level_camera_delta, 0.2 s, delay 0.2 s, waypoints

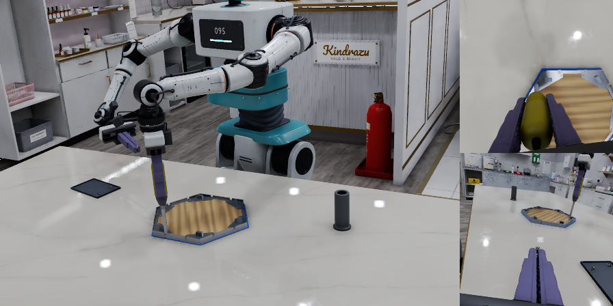R -380 640 1911, 57 23 -79, -81 0 -59, 2. L -224 579 1379, 0 100 -1, -18 1 98, 34. Base. Camera 721, -2 34 94, 100 7 0

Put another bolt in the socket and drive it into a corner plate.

R500500500500500500498 L500500500501527501490 B499500500
